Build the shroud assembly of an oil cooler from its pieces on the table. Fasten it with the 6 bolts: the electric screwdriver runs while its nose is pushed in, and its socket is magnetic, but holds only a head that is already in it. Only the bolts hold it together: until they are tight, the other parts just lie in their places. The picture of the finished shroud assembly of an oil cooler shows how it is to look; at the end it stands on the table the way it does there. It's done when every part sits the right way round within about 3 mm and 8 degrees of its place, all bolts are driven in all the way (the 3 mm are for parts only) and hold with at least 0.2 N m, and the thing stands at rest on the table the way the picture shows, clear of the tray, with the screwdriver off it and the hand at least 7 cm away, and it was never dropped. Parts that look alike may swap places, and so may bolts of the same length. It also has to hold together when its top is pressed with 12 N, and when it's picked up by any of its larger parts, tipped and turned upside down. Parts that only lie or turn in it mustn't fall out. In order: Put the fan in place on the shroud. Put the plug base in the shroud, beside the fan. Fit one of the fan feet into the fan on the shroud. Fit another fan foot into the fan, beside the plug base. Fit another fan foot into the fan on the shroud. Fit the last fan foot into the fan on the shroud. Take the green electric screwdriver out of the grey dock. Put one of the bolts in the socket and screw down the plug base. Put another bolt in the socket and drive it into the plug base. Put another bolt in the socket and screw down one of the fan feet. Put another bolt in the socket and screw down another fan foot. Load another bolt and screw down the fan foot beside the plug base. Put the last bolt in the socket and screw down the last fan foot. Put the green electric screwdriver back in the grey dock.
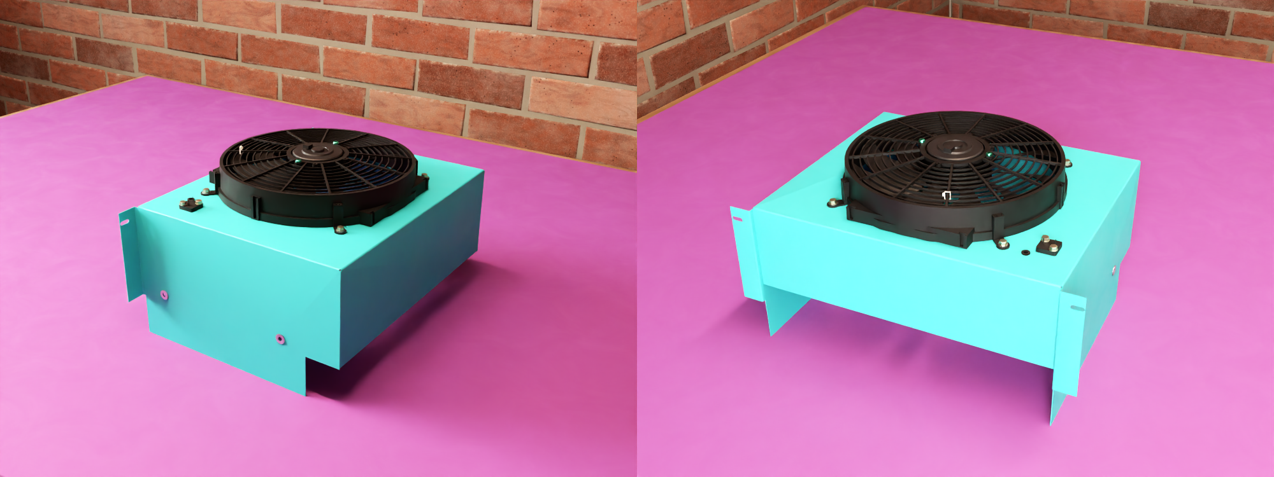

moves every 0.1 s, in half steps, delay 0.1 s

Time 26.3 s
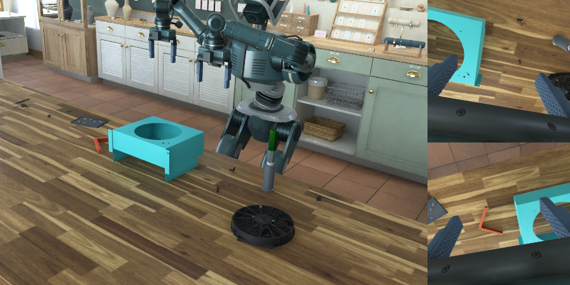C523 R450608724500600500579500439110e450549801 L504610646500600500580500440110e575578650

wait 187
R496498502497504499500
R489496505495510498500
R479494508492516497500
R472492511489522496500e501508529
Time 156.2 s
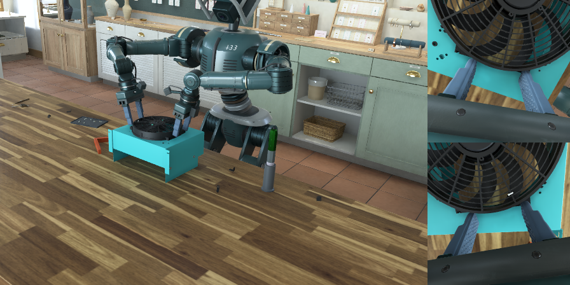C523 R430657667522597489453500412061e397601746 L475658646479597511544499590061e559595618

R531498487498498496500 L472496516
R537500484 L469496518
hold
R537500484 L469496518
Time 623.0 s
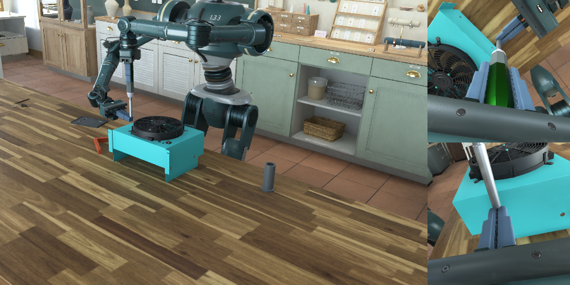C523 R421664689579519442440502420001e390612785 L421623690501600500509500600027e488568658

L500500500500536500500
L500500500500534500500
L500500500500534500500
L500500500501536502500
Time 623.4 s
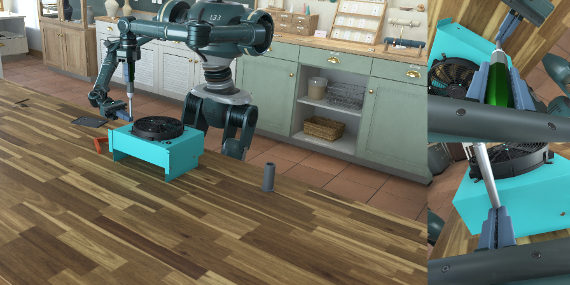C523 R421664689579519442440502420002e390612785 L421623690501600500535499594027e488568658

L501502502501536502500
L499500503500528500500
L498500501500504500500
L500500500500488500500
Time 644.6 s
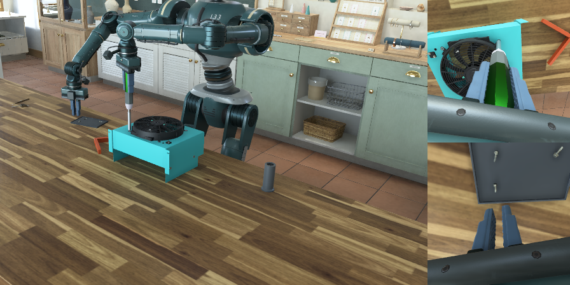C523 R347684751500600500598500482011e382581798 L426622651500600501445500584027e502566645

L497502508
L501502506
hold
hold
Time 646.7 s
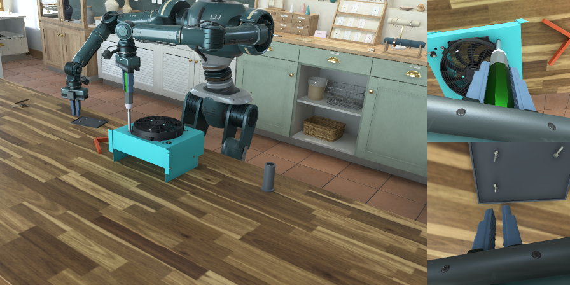C523 R347684751500600500598500482011e382581798 L426622652501600500445501584027e501568645

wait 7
L500506500
L500508496
L500508496
L499508498
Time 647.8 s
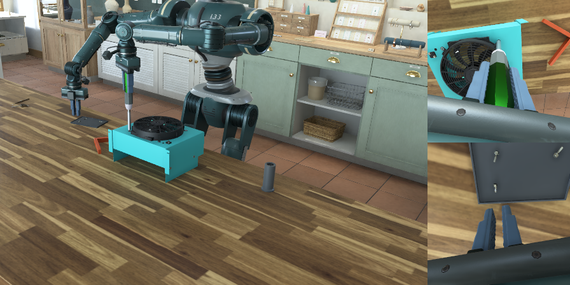C523 R347684751500600500598500482011e382581798 L426622651501600500445500584027e501568645

L500512500
L500514500
hold
hold
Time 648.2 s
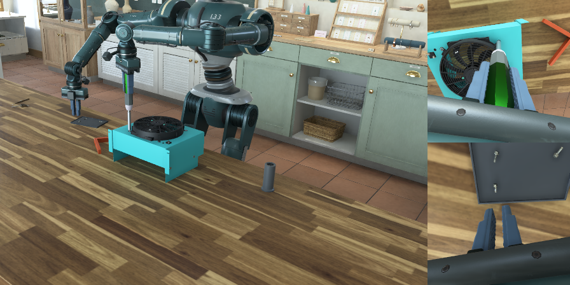C523 R347684751500600500598500482011e382581798 L426623651501600501445500584027e501569645

hold
L500512500
hold
hold
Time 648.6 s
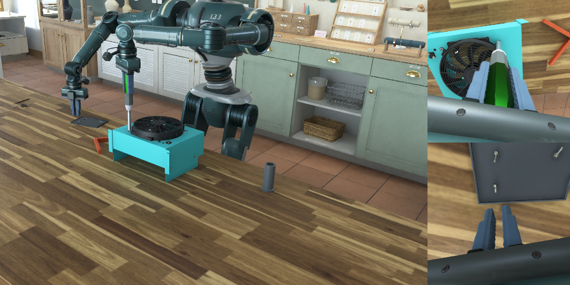C523 R347684751500600500598500482011e382581798 L426623651501600501445500584027e501569645

hold
hold
hold
hold
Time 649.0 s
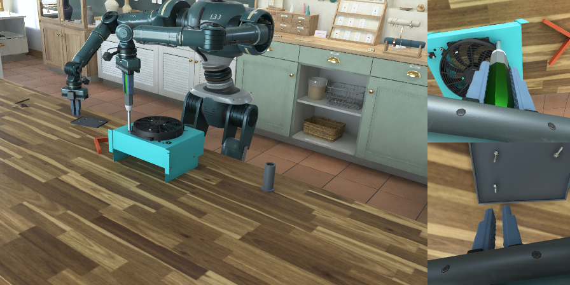C523 R347684751500600500598500482011e382581798 L426623651501600501445500584027e501569645

hold
hold
L500512500
hold
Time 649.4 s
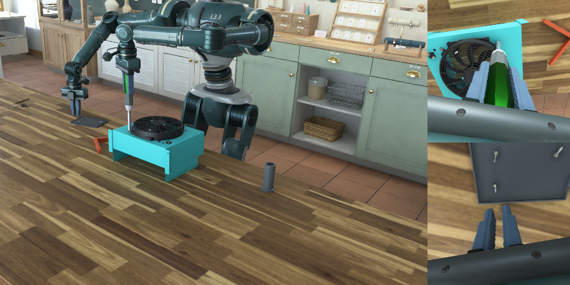C523 R347684751500600500598500482011e382581798 L426623651501600501445500584027e501569645

hold
hold
hold
hold
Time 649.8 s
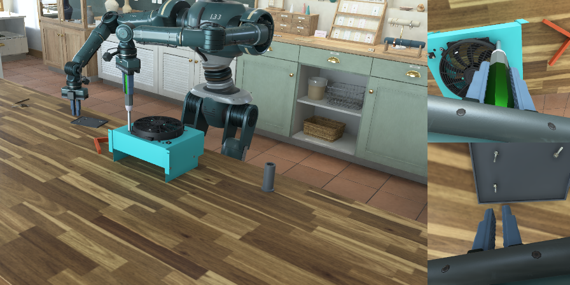C523 R347684751500600500598500482011e382581798 L426624651501600501445500584027e501569645

hold
hold
hold
hold
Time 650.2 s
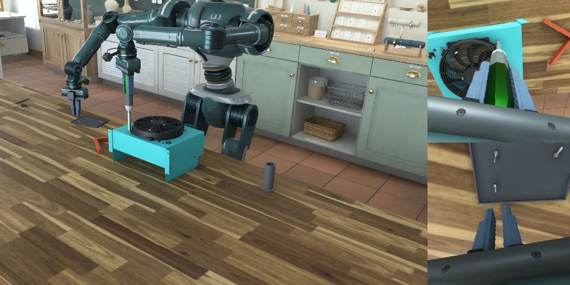C523 R347684751500600500598500482011e382581798 L426624651501600501445500584027e501569645

hold
L500512500
hold
hold
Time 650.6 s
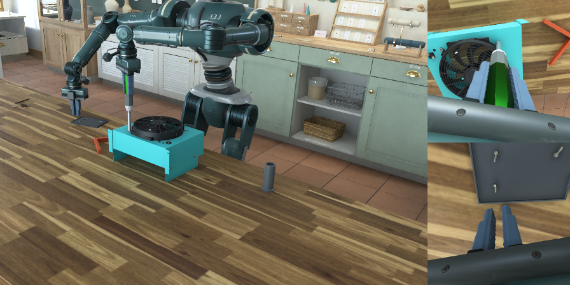C523 R347684751500600500598500482011e382581798 L426624651501600501445500584027e501569645

hold
hold
hold
hold
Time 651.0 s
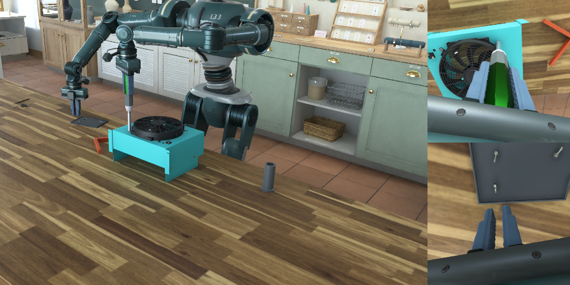C523 R347684751500600500598500482011e382581798 L426624651501600501445500584027e501569645

hold
hold
L499512498
hold
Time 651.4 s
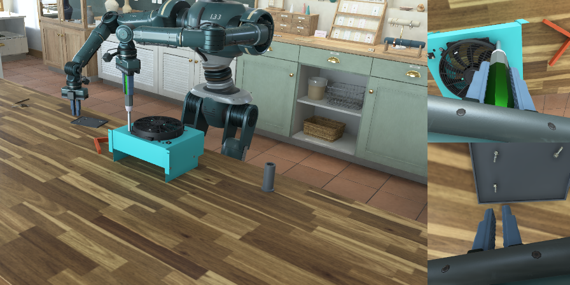C523 R347684751500600500598500482011e382581798 L426624651501600501445500584027e501569645

hold
L500510500
L500510500500500500500
hold
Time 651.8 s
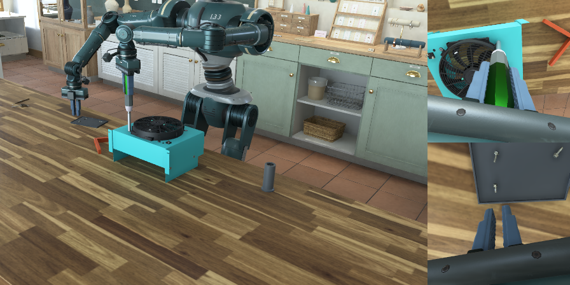C523 R347684751500600500598500482011e382581798 L426624651501600501445500584027e501569645

hold
hold
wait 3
L500508500
L499492498
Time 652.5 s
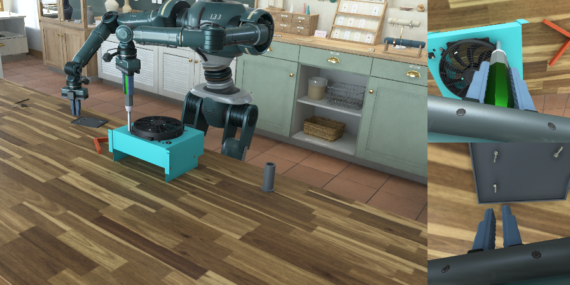C523 R347684751500600500598500482011e382581798 L426624651501600501445500583027e501569645

L499476498
L499462498
L500448500
L500450500
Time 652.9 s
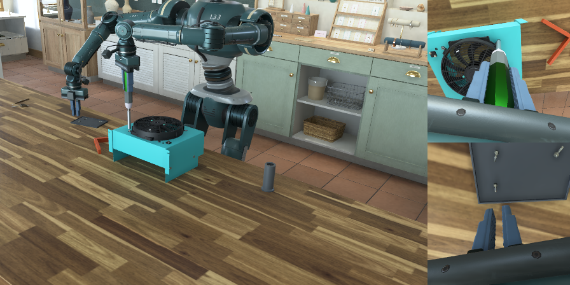C523 R347684751500600500598500482011e382581798 L426620651501600501445500583027e501567645

L500462500
L500478500
hold
hold
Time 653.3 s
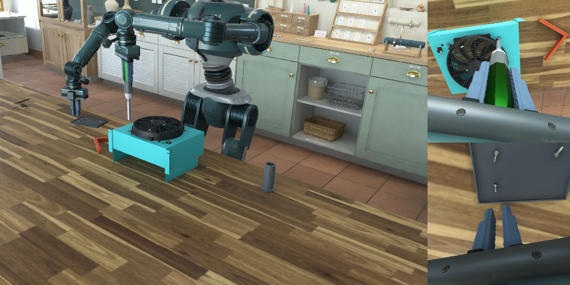C523 R347684751500600500598500482011e382581798 L426612651501600501445500583027e501563646

hold
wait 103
R501506506500502500500
R503516516500504500500
R503528521500506500500
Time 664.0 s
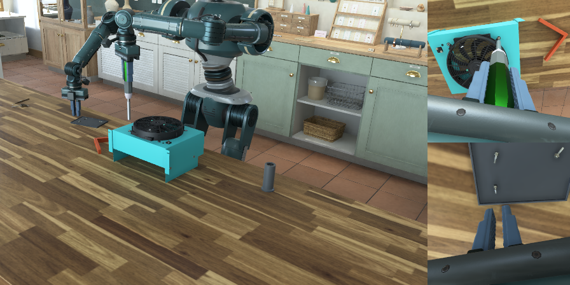C523 R347685752500600500598500481011e382581798 L426612651501600501445500584027e501563646

R503534519500506500500
R501536511500504500500
R501536502
R502526499
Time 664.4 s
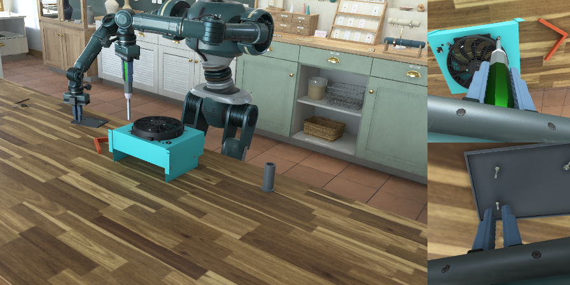C523 R347692755500600500597500477011e382584797 L426612651501600501445500584027e501563646

R500510500
hold
hold
R500504500500500500489
hold
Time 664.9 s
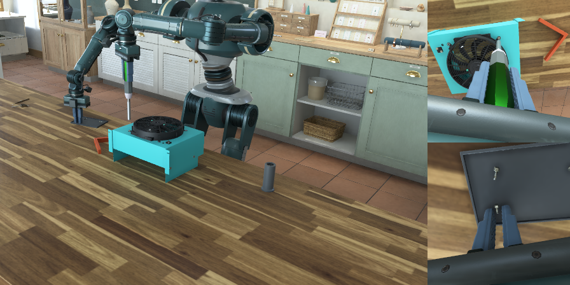C523 R348694755500600500597500477011e382586796 L426612651501600501445500584027e501563646

hold
hold
hold
hold
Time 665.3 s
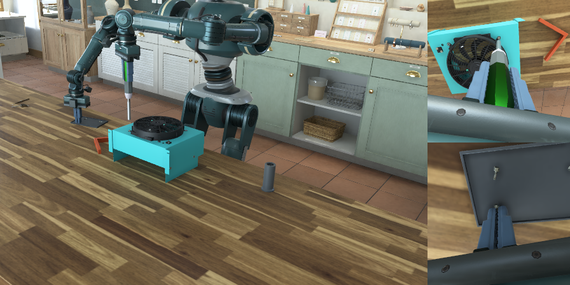C523 R348694755500600500597500477002e382586796 L426612651501600501445500584027e501563646

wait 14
R499490503 L500496504
R500468500 L500494513
R510452488496482495500 L498490523
R527452473490454489500 L497486530
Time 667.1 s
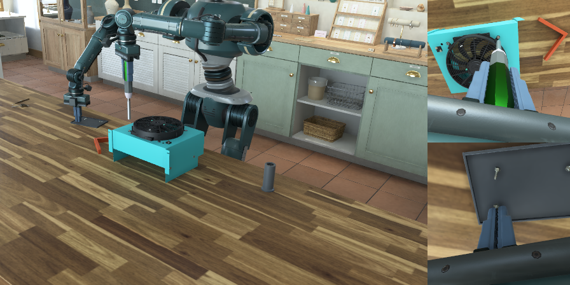C523 R347691755500600500597500477002e382584798 L426611652501600501445500584027e501562646

R540464463484434486500 L498484537
R545478456480424485500 L496484542
R550486456476422487500 L494488547
R550488458472424489500 L494492552
